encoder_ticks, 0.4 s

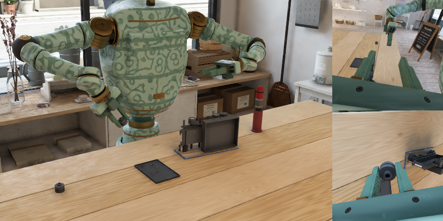R joints 56 85 -64 117 132 -71 33, 376 -305 146, 1 57 -82, -12 81 57, 29. L joints 61 59 -66 120 158 -40 -77, 404 63 281, -2 -99 -11, -99 3 -13, 46. Torso joints 297. Base. Camera 1655 -979 680, -78 53 -32, 56 83 1
2681,3013,1325,3379,3552,1239,2422,29,2739,2722,1294,3413,3846,1588,1171,46,297,0,0,2048

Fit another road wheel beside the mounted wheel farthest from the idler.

2657,2940,1359,3406,3720,1367,2320,0,2649,2659,1361,3414,3821,1623,1144,46,297,0,0,2048
